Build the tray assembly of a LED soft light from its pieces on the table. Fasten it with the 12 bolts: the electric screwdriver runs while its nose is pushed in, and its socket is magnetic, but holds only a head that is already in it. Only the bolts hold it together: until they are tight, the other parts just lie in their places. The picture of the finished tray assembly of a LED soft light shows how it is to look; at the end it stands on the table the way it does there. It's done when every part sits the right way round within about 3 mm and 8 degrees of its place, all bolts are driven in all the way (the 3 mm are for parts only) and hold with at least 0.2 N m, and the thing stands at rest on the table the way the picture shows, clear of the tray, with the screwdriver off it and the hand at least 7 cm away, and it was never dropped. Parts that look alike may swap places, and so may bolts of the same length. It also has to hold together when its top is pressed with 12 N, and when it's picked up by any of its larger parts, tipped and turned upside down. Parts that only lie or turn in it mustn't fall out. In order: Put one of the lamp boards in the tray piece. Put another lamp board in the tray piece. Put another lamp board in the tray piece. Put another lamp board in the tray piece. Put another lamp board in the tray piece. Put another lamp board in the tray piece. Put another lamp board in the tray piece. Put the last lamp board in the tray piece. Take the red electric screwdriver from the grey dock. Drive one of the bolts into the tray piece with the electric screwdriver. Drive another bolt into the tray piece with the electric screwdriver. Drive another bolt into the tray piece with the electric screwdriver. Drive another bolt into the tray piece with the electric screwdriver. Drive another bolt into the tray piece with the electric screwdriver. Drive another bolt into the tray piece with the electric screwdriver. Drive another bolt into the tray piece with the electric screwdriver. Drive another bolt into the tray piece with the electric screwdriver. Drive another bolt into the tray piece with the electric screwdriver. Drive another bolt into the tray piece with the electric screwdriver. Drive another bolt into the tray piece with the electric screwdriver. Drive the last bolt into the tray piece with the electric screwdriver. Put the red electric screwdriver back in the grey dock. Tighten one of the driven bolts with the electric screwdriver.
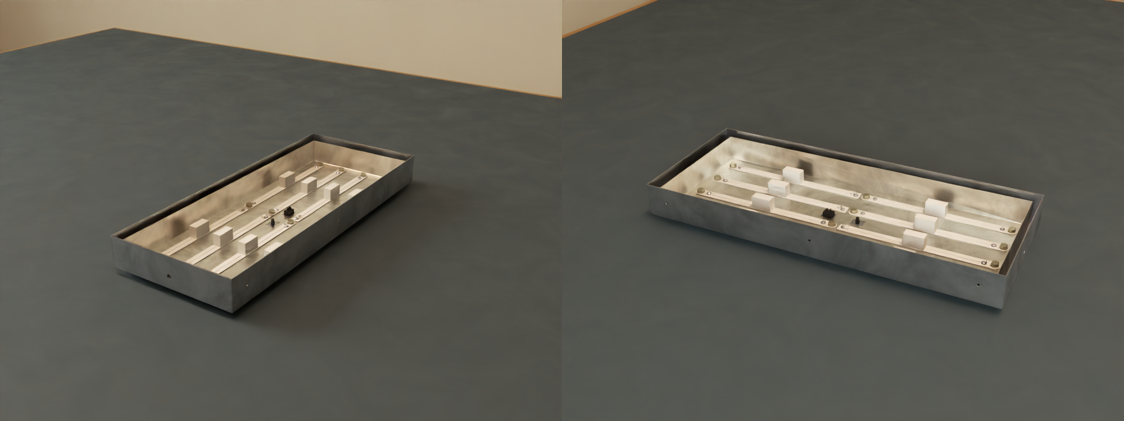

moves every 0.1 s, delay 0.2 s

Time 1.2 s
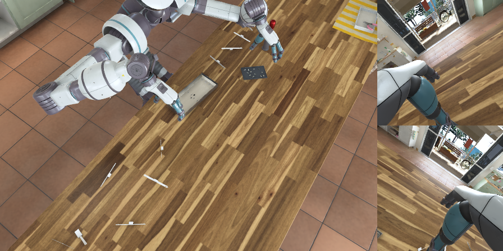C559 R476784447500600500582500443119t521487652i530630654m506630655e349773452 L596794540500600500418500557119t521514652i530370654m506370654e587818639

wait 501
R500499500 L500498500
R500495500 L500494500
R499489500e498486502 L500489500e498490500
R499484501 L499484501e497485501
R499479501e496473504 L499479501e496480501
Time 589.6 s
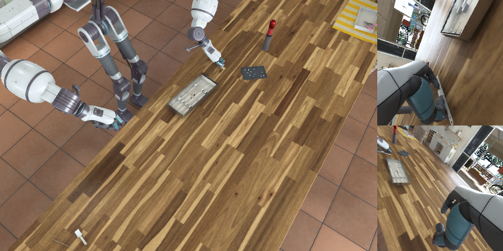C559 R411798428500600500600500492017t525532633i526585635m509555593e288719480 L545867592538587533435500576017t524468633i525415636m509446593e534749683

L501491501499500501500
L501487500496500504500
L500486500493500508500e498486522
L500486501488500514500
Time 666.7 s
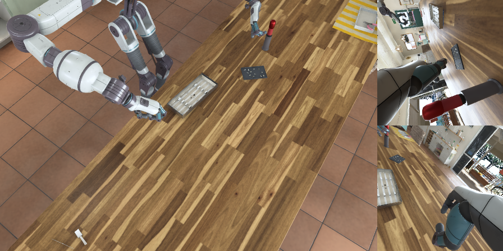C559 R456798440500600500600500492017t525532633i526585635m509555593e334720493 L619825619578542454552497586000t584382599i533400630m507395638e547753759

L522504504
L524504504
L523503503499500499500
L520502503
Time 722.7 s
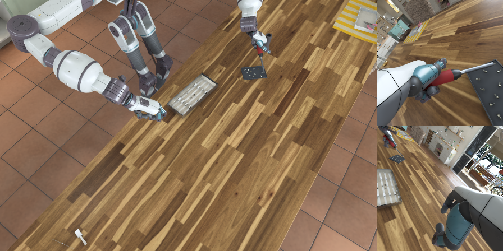C559 R456798440500600500600500492017t525532633i526585635m509555593e334720493 L601854604482598508407485467000t583382598i532460587m508460576e581746695

hold
hold
hold
hold
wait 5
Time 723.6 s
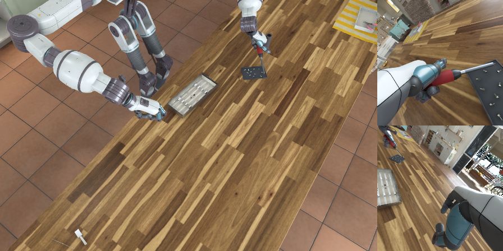C559 R456798440500600500600500492017t525532633i526585635m509555593e334720493 L601854605482598508407485467000t583382598i532460587m508460576e581746695

hold
hold
hold
hold
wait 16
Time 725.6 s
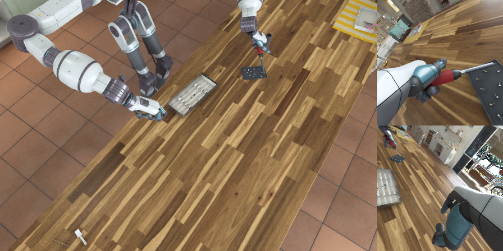C559 R456798440500600500600500492017t525532633i526585635m509555593e334720493 L601854605482598508407485467000t583382598i532460587m508460576e581746695

hold
hold
hold
hold
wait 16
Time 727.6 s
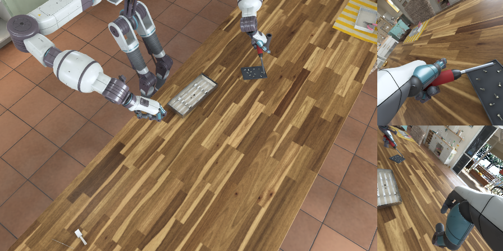C559 R456798440500600500600500492017t525532633i526585635m509555593e334720493 L601854605482598508407485467000t583382598i532460587m508460576e581746695

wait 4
L499495500
L497489499
L490482495499502500500
L482476488499504500500
L477476483500508501500e502488493
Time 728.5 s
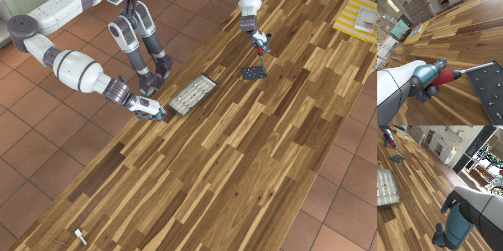C559 R457798440500600500600500492017t525532633i526585635m509555593e334720493 L600851604482598508407486467000t583382598i532460587m508460576e581745696

L478481480500513503500
L483486478500519504500
L489490477501524505500
L496488472503528505500e504488485
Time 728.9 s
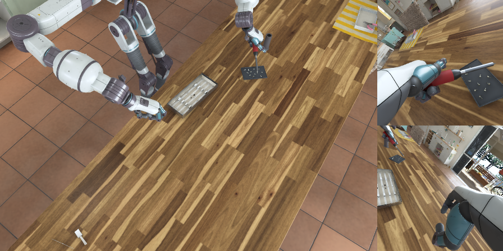C559 R456797440500600500600500492017t525532633i526585635m509555593e333719493 L591843597481598510403483482000t583382598i532460587m508460576e581741694

L501487467504531505500
L501486460505532504500e504486469
L500485455507532502500
L495484449508532500500
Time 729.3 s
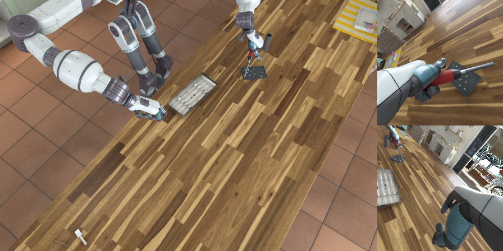C559 R457798441500600500600500492017t525532633i526585635m509555593e334720493 L589838586481595524405476521000t583382598i532460587m508460576e583737687

L490485446509532498500e497488446
L485485445508530496500
L480484445508528494500e492486443
L475485447507526493500
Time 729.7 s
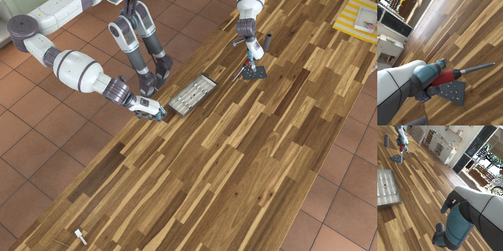C559 R457797440500600500600500492017t525532633i526585635m509555593e334720493 L587832565497590543424470558000t583382598i532460586m508460576e583732667

L473482446506525491500e486485445
L470482449505524490500
L466484452504523489500e482486451
L462487456503522488500
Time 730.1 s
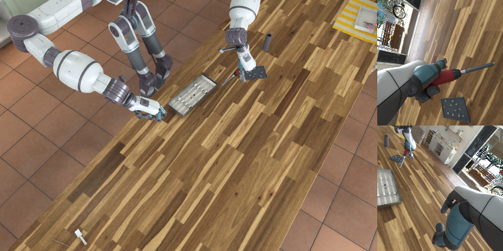C559 R457797440500600500600500492017t525532633i526585635m509555593e334720493 L579825543524584549447469579000t583382598i532460586m508460576e579727643

L460485457501522487500e480487457
L457485460499522487500
L454487465498521487500e479488464
L451488470497520486500
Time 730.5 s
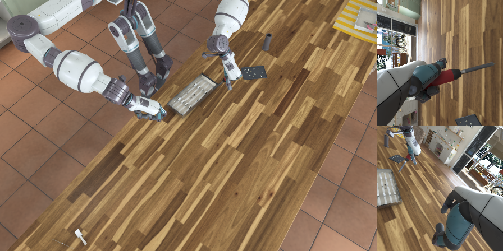C559 R457798440500600500600500492017t525532633i526585635m509555593e334720493 L564819523553574540469473591000t583382598i532460586m508460576e571721623

L449486472495521486500e484506476
L447488476493521486500
L446491480492520487500e488518483
L445492482491519487500e488521483
